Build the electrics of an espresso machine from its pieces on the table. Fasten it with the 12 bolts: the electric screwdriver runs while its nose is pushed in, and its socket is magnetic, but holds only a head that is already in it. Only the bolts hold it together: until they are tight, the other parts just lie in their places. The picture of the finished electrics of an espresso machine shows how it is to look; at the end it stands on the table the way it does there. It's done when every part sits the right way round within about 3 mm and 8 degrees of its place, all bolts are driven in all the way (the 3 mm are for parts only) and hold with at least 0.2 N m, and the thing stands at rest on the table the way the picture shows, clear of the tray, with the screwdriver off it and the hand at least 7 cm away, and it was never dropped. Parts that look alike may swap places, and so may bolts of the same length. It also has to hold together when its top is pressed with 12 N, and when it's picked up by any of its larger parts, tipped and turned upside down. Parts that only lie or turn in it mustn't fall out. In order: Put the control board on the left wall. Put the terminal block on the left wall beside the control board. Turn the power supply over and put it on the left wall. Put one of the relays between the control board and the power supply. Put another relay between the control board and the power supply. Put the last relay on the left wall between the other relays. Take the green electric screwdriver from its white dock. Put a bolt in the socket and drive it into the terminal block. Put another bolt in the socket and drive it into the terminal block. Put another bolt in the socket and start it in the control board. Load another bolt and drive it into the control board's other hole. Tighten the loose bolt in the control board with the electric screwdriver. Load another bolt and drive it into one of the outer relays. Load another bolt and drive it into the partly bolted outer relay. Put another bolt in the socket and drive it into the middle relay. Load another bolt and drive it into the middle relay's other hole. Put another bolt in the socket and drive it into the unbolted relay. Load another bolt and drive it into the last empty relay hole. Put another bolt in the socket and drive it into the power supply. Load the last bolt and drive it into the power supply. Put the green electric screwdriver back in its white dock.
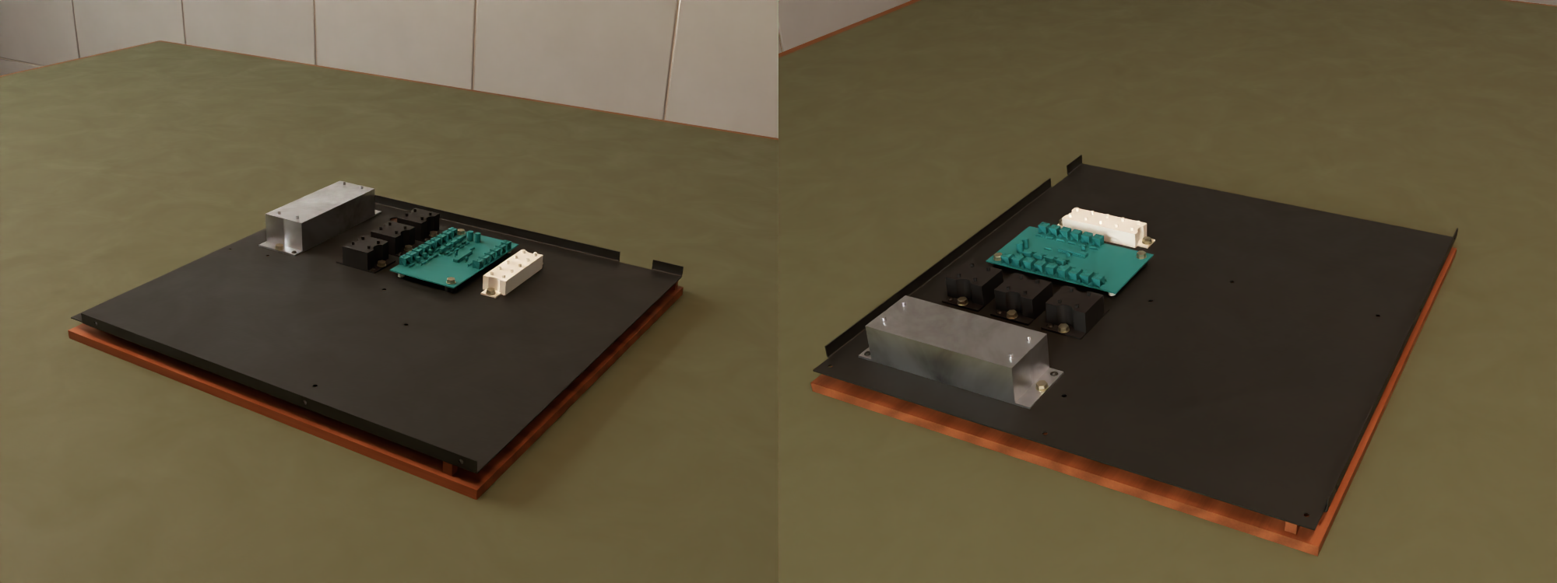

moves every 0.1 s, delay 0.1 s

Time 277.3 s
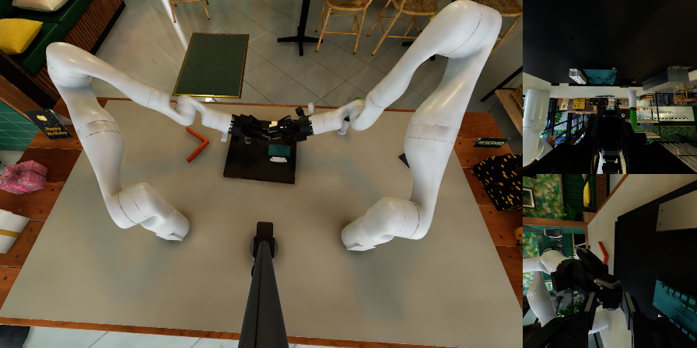C565 R514674378408538507537593497037e606568362 L508677378592539494506501600026e372600378

hold
hold
hold
hold
hold
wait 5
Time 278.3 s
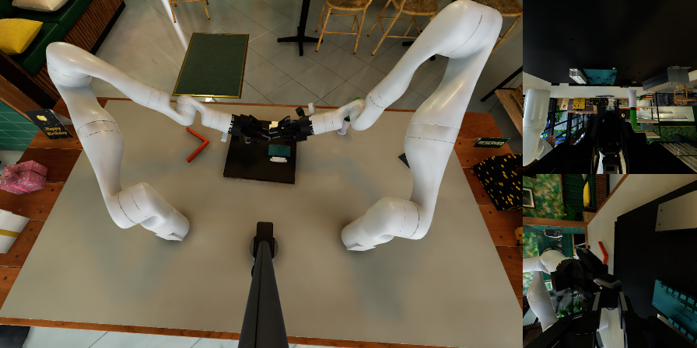C565 R514674378408538506538593497022e606568362 L508677378592538494506501600026e372600378

hold
hold
hold
L500500500
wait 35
L500500500500500500516
hold
hold
hold
L498499500
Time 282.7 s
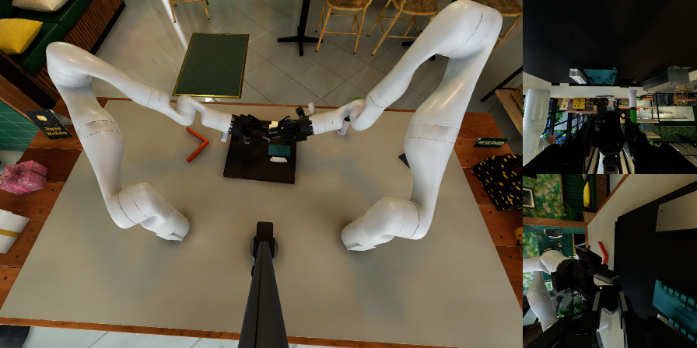C565 R514674378408538507537593497022e606568362 L508677378592538494506501600042e372600378

L495498501
L490497501
L484495501
L476494502502501501495
L468494503506502502500
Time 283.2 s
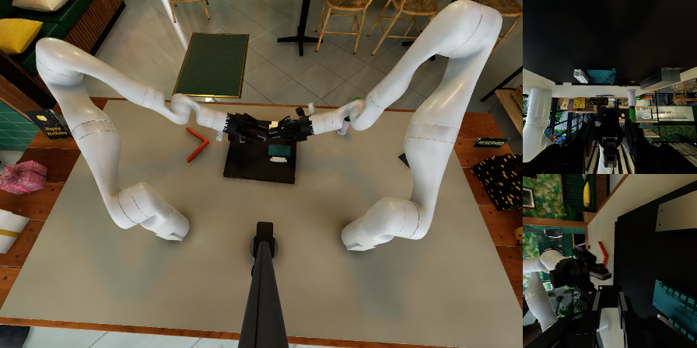C565 R514674378408538507537593497022e606568362 L503675378592539494506500600042e370595375

L461497503510504504500
L454501504515507507505
R499500501502499499500 L450503506518510508500
R499501502504498497500 L449503508518511509500
R499502503508495492500 L449503507518512509500
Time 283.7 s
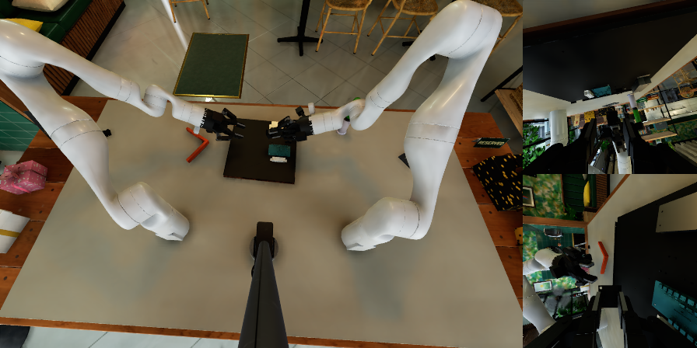C565 R514675378408538506538592499022e606568362 L479675381587549495518477596037e366577362

R500504504513492487500 L448503507519513509500
R500505505517489482500 L447505507519513510500
R500506506519487480500 L448506508518513510500
R500505505519485479500 L448505508517514509500
R500506505518484479500 L447505507516515509500e494492483
